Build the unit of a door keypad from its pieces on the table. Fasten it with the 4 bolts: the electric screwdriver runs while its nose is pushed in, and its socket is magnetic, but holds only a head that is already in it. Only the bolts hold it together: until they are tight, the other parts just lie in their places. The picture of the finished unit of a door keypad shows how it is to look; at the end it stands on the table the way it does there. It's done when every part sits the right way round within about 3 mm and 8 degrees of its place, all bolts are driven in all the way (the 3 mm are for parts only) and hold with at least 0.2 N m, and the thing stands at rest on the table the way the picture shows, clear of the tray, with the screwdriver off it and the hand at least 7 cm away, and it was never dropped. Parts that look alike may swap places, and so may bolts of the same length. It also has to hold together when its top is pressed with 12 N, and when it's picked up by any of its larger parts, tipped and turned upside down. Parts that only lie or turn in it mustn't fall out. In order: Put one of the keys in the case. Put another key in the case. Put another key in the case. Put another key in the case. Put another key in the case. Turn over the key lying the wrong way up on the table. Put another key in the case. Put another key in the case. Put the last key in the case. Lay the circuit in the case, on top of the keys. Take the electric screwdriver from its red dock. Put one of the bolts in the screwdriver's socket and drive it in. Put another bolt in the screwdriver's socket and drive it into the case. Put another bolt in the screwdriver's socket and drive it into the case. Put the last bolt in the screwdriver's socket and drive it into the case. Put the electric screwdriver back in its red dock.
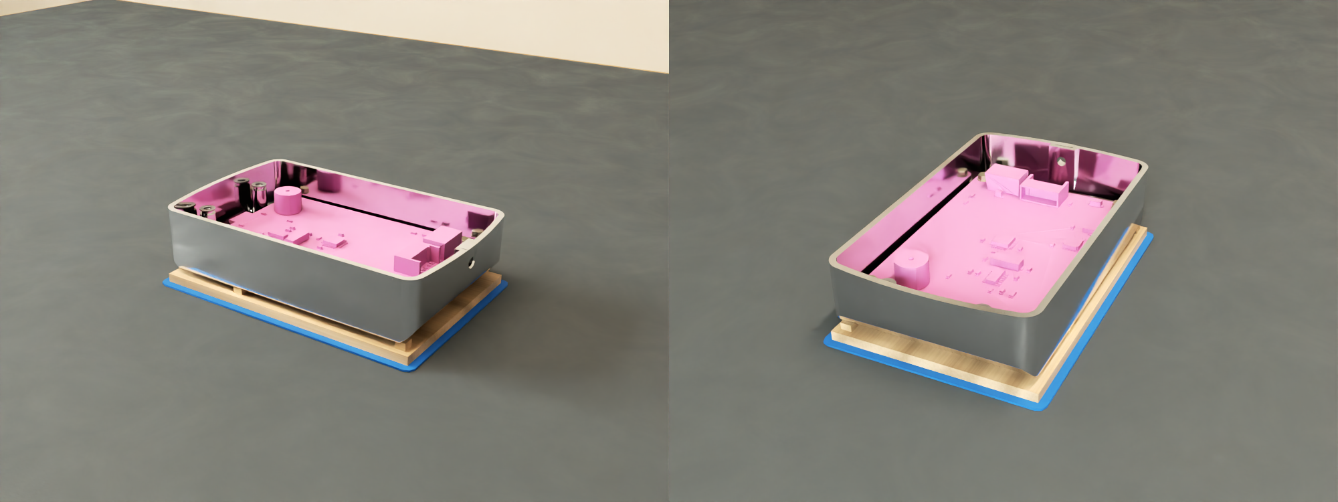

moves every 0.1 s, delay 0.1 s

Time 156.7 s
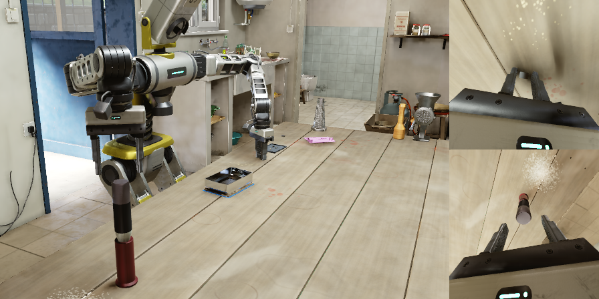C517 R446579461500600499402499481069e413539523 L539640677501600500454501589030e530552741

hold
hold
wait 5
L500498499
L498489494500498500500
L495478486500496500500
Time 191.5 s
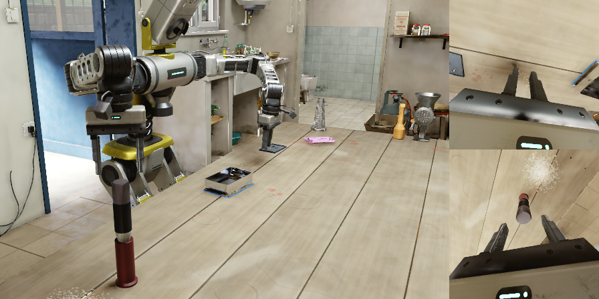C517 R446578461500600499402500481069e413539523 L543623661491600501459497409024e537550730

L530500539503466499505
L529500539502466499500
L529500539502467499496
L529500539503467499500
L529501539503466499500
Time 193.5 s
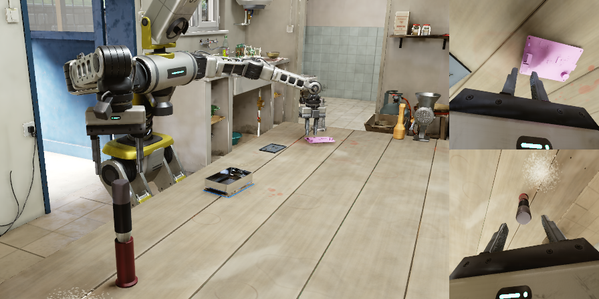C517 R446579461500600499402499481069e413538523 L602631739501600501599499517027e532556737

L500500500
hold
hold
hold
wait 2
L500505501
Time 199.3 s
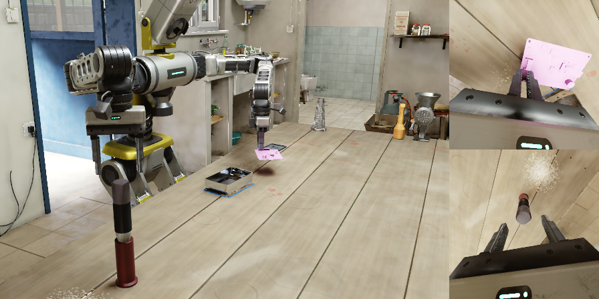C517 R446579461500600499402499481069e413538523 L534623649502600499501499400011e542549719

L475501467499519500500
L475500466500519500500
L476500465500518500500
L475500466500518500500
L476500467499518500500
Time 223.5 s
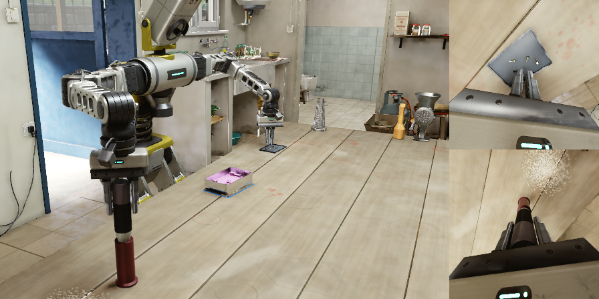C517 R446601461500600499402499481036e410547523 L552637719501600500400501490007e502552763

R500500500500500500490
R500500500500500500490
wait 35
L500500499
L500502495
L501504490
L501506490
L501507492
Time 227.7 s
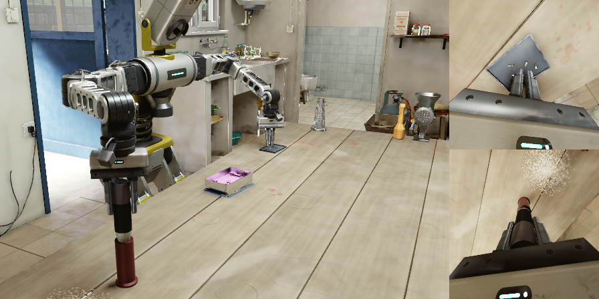C517 R446601461499600499402499481036e410547523 L552638716501600500400501490007e504552762

L501507496
L501506498
L500504500
hold
hold
hold
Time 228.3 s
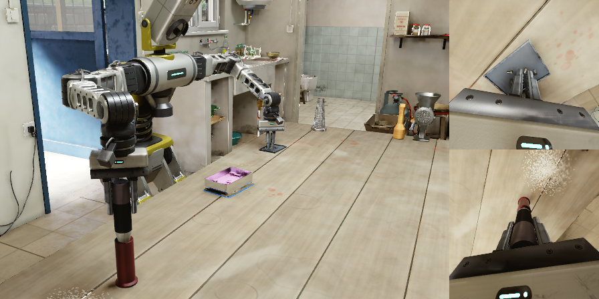C517 R446601461500600499402499481036e410547523 L552641715501600500400501490007e507552760

L500502500500500500497
hold
hold
hold
hold
hold
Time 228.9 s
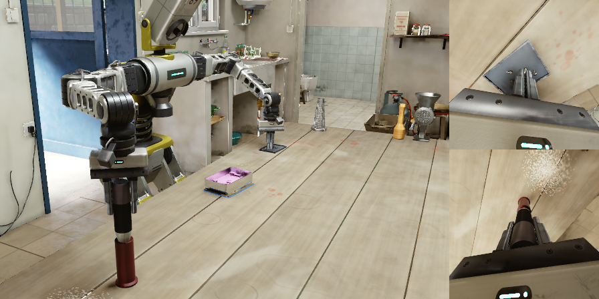C517 R446601461500600499402500481036e410547523 L552641715500600500400500490002e507552760

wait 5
R500497500 L501499500
R501484500 L501487500
R501468500 L500472500
R501455500 L498462498498501501500
R501451500e511480501 L494462493496504503500e487503506
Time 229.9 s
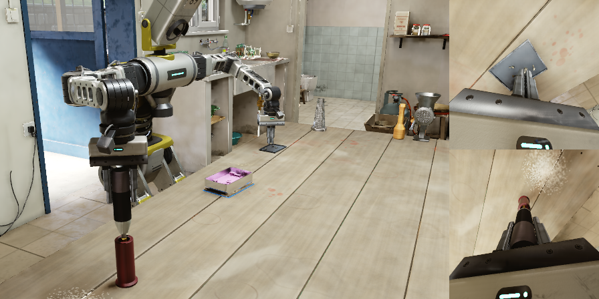C517 R446592460499600500402499481036e410545523 L552633715501600500400501490002e504552762

R501453501 L486475485491509509500
R501460503500499500500 L479488476486515514500
R502472509499495500500 L474497472483518517500
R504482514498491499500 L471500469481518518500
R505489518498488498500 L470499467478516517500
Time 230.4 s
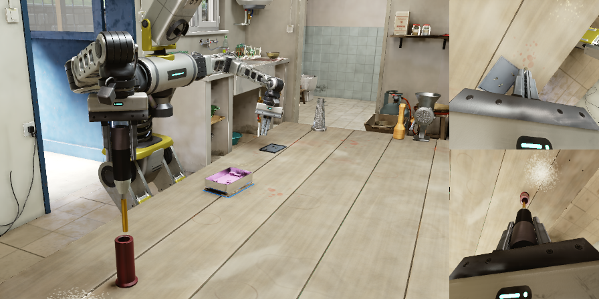C517 R447572463500600498403499476036e414537523 L542623704476595480404479516002e503553762

R507494522498485498500 L470498465476514515500
R508497527497483498500 L470498465474512513500
R508498530496481497500 L470498464473509512500
R509498533496480497500 L470498463471506511500
R511499535496478498500 L470498463470503509500
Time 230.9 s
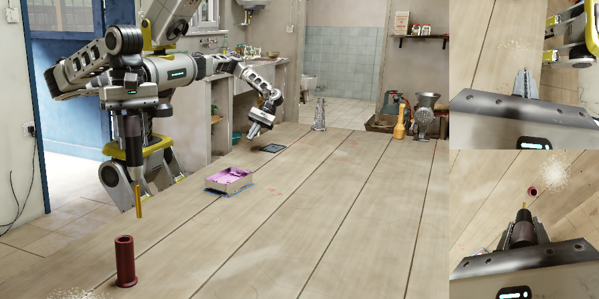C517 R451569477505600492415501448036e400542525 L525622684446568451418472550002e510552759

R513498539496475497500 L470498462470499508500
R513498542496473497500 L470497462471496506500
R513498545495472496500 L472497463473493504500
R514498547494470496500 L474497464476491503500
R515498549495469497500 L476497464479490503500
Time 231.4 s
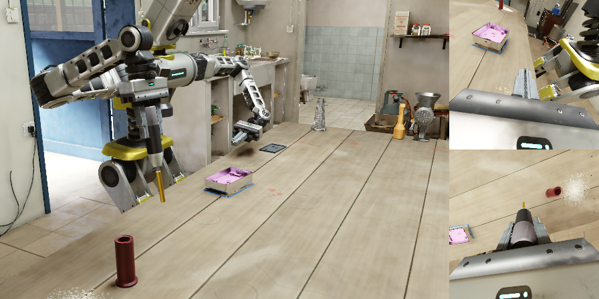C517 R458569499516598488450497414036e390547528 L508621664443526422418491557002e516556754

R515499550495469499500 L478497466482490502500
R514499550495469499500 L480499469489493501500
R514498551495469499500 L482500471495496500500
R514498551495469499500 L484500474
R515498550495469499500 L488500479
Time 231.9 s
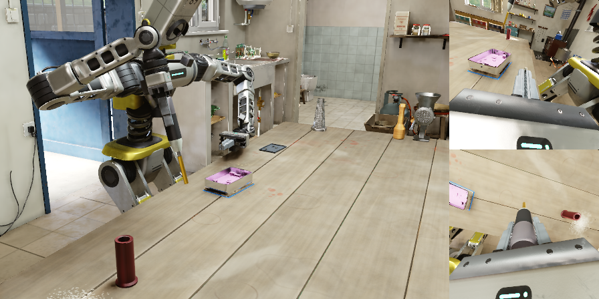C517 R466569526525596489505487401036e388548529 L497620646453506412412501547002e522566747

R515498551495469499500 L494500489
R515498552495469499500e516485495
R515498551495469500500
R514498550495469501500
R513500551496469502500e532478495
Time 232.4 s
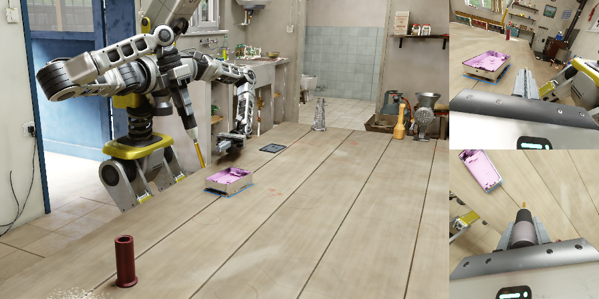C517 R474568554530595495559477422036e396542526 L495620642453506412412501547002e524568744

R513499551496470502500
R513498551495470502500
R513498551495470502500
R513499551496470502500
R514499550496470502500e552474513
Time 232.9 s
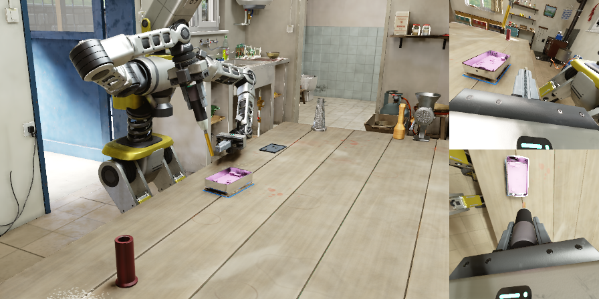C517 R481568581526596501592475469036e418529525 L495620642453506412412501547002e524568744

R514499550496471502500
R513498549497473503500
R512498546497474504500
R511499544497475504500e547486529
R510500543497476504500
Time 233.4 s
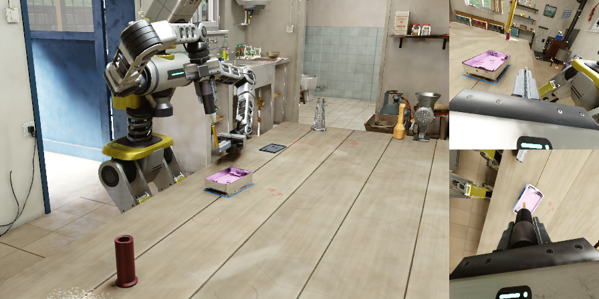C517 R487568607518598505596481521036e447517536 L495620642453506412412501547002e524568744

R509500543497476505500
R509499543497476505500
R509498542496477504500
R509498541496477504500e531498542
R509499539497477505500
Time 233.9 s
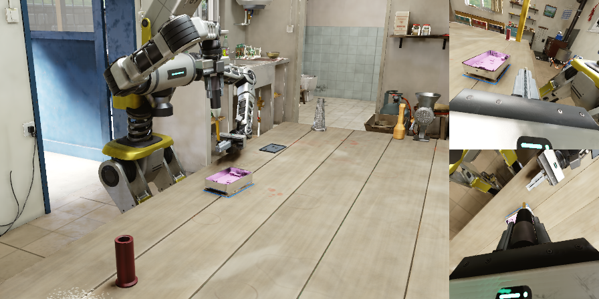C517 R493568630507600503578493562036e470514555 L495620642453506412412501547002e524568744

R507499533498481504500
R505499525498486502500
R503499513499492501500
hold
hold
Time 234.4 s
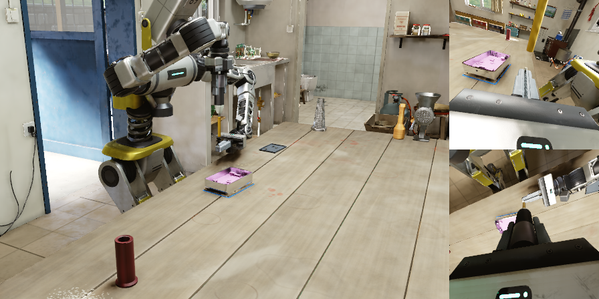C517 R496569643500600500559499581036e480515572 L495620642453506412412501547002e524568744

hold
hold
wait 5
R499502500
R498511500
R498518499
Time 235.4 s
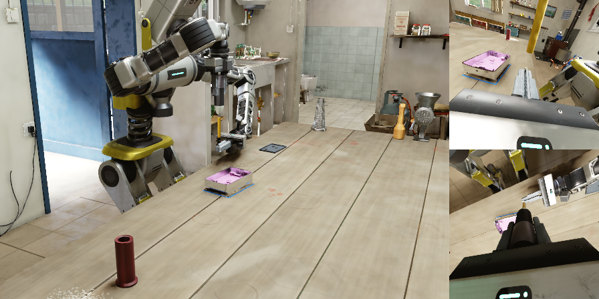C517 R496570643500600501559499581036e480515572 L495620642453506412412501547002e524568744

R499517499
R499512500e501502500
R499506500 L500499500
R500503500
R500504500
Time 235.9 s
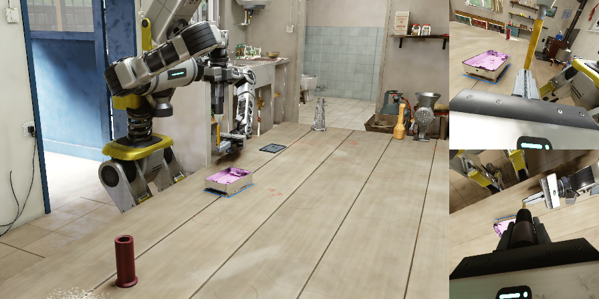C517 R495577643501600501559499581036e482518572 L495620642453506412412501547002e524568744

R500505499500507500500
R500503499500525500500
R499501499500541500500
R499501500500548500500
R499501499500534500500 L499498500499500501496
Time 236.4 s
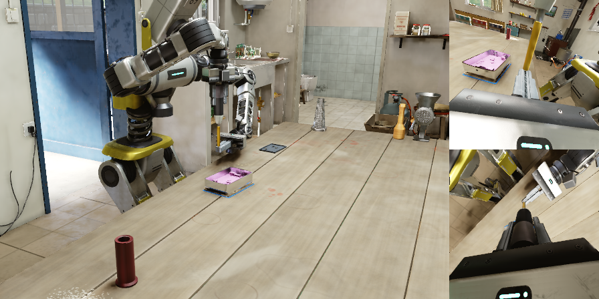C517 R495578643501600501587499548036e481515572 L495620642453507412412501547002e524568744

R500501499500496500500e500499500
R500501499500463500500
R500501499500450500500 L500499500499500500508
R500502500500448500500
R500501501500448499500e507515499
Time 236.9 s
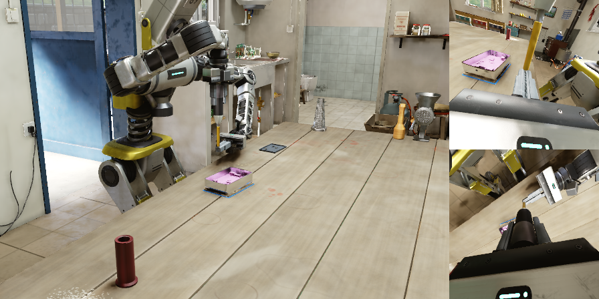C517 R495578642500600501566499575036e481517571 L495620642453506412412501547002e524568744

R500501501500448499500
R501501501500449500500
R501501502500465500500
R501500502501503500500
R501500501501535499500e495489500
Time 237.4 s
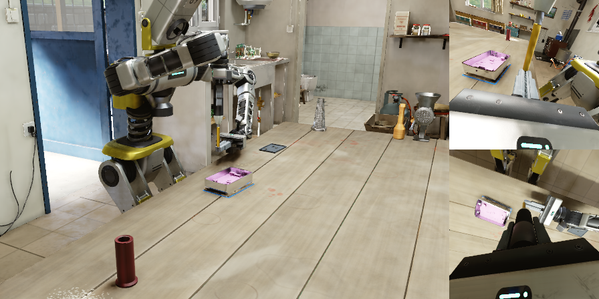C517 R495578643500600500497500600036e485524571 L495620642453506412412501547002e524568744

R501500501501548499500
R500499501501550499500
R500499500501551499500
R500500500501551499500e491483501
R500500500501550499500
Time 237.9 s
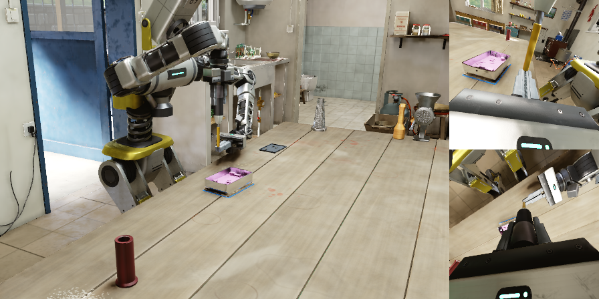C517 R495578643500600500577500564036e482517572 L495620642453505412412501547002e524568744

R500500500501534499500
R500500500501496499500
R500500500501471499500 L500499499500500500508
R501500500500478499500
hold
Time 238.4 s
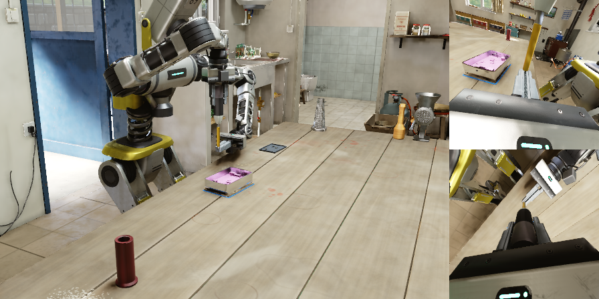C517 R495578642501600500584499554036e480515572 L495620642453506412412501547002e524568744

hold
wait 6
L499500500500500500515
L499500500500500500512
hold
hold
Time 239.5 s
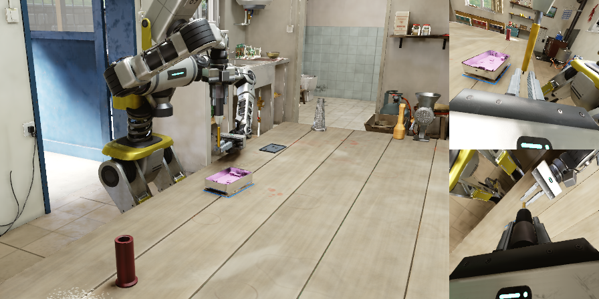C517 R495578643501600500583499555036e481516572 L495620642453506412412501547016e524569744

R500498500
R501490498500497500500
R502480494500493500500
R508483482500491500500
R514494470500490500500e491506475
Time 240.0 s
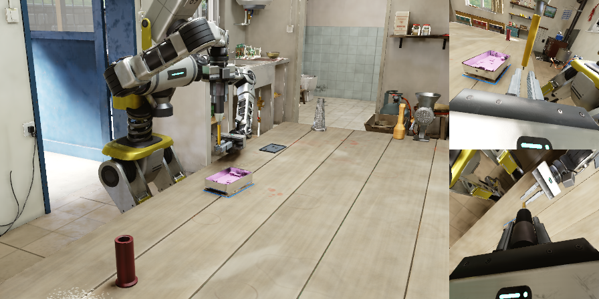C517 R496574641501600500580499560036e480515571 L495620642453506412412501547014e524569744

R516507465500489501500
R514515468500489500500
R513521473500489500500
R511524477500490500500
R508522482500492500500
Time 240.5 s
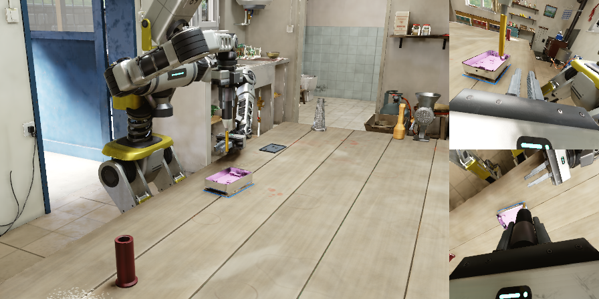C517 R503579625501600501567499575036e476522557 L495620642453506412412501547014e524569744

R506517486500494500500e498509491
R503509492
R501502497500499500500
R500499500
hold
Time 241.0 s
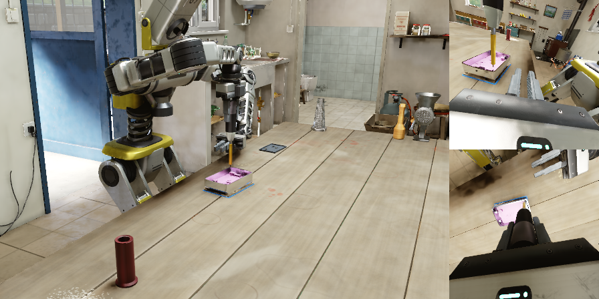C517 R506587618500600501559499581036e475528553 L495620642453506412412501547014e524568744

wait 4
R499499500
R497501498
R497503498
R498505499
R499507500
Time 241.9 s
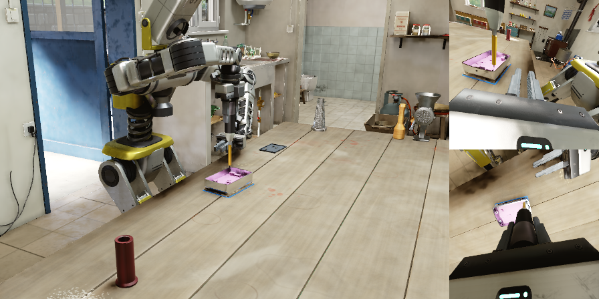C517 R505588618500600501559499581036e475528552 L495620642453506412412501547014e524568744

R500508500
R500507500
R500506500
R500504500
R499502500
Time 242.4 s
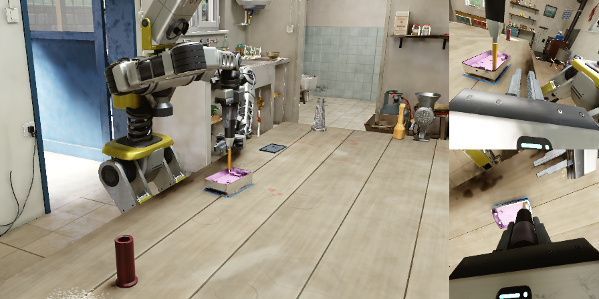C517 R505592618500600501559499580036e476530552 L495620642453506412412501547014e524568744

hold
R500500500
R500501500
R500501500
R500502500
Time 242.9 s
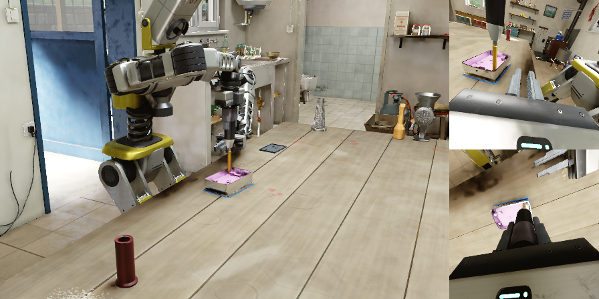C517 R505594618500600501559499580036e476531552 L495620642453506412412501547014e524568744

R500503500
R500504500
hold
hold
hold
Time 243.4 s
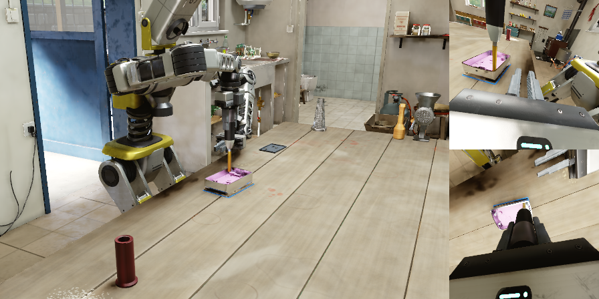C517 R505594618500600500559499581036e476531552 L495620642453506412412501547014e524568744

hold
R500501501
R500499502
R500497502
hold
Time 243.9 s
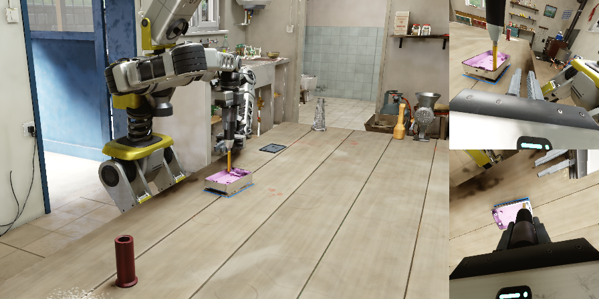C517 R505594618500600500559500580036e476531552 L495620642453506412412501547014e524568744

hold
R500500500
R500501500
R500503500
R500504500
hold
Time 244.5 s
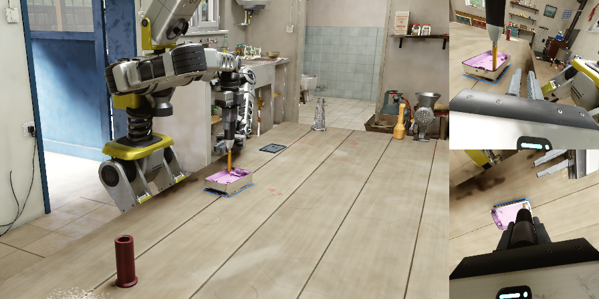C517 R505594618501600501559499581036e476531552 L495620642453506412412501547014e524568744

hold
hold
hold
hold
R500500502
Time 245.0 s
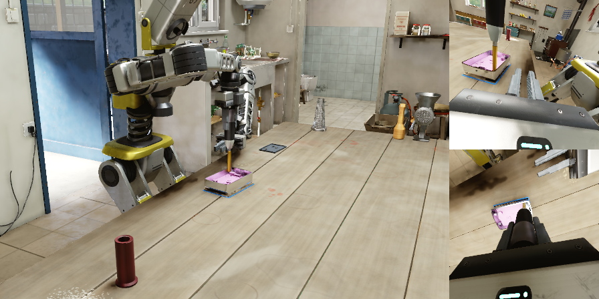C517 R505594618500600500559500581036e476531552 L495620642453506412412501547014e524568744

R500497502
R500497502
hold
R499499500
R500501500
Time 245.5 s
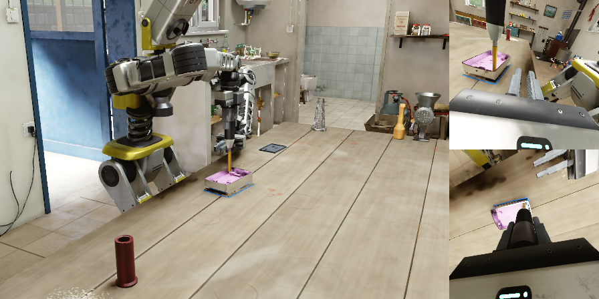C517 R505594618501600500559499581036e476531552 L495620642453506412412501547014e524568744

R500502500
R500503500
R499504500
hold
hold
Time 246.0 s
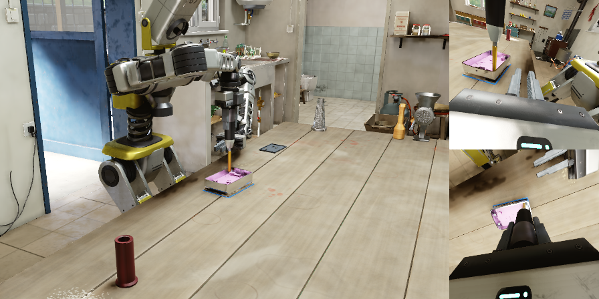C517 R505594618501600501559499581036e476531552 L495620642453506412412501547014e524568744

hold
hold
R500501501
R499498501
R499497501
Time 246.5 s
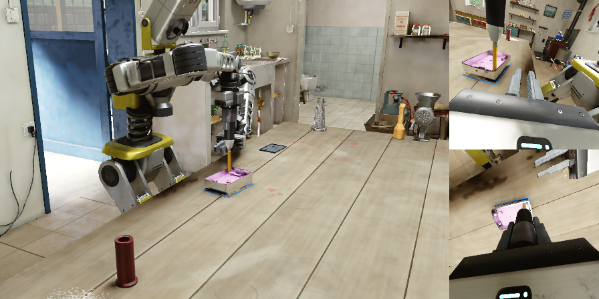C517 R505594618500600500559500581036e476531552 L495620642453506412412501547014e524568744

R499498501
R499499501
R499500500
R499502500
R499503500
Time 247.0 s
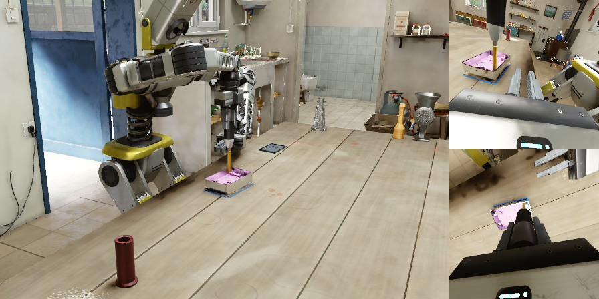C517 R504594618501600500559499581036e476531552 L495620642453506412412501547014e524568744

R499504501
hold
hold
R500502500
hold
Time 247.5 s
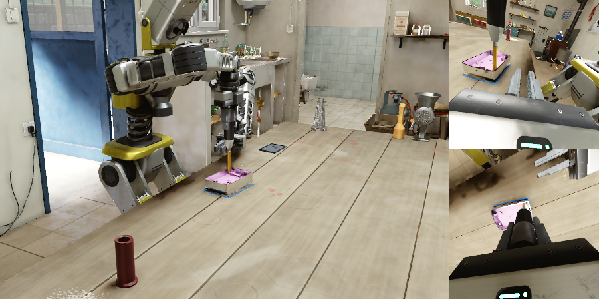C517 R504594618501600500559500581036e476531552 L495620642453506412412501547014e524568744

hold
R499500502
R499497502
R499497502
hold
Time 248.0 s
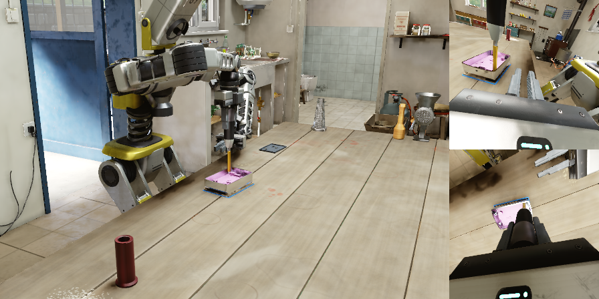C517 R504594618501600500559500581036e476531552 L495620642453506412412501547014e524568744

R499500501
R500502501
R499502501
R499503501
R499503501
hold
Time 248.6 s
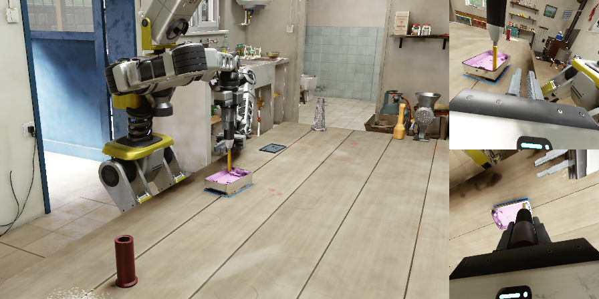C517 R504594618501600500559499580036e476531552 L495620642453506412412501547014e524568744

hold
hold
hold
R499500501
R499498501
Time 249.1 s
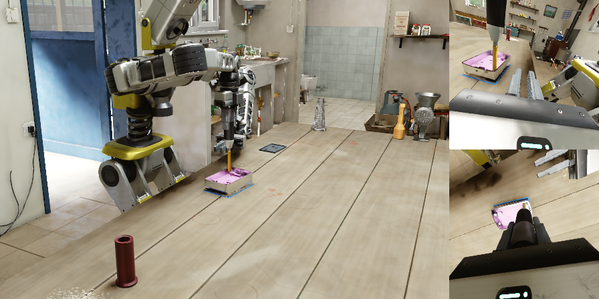C517 R504594618501600500559500580036e476531552 L495620642453506412412501547014e524568744

R499497501
hold
R499499501
R499501501
R499502500
R499503500
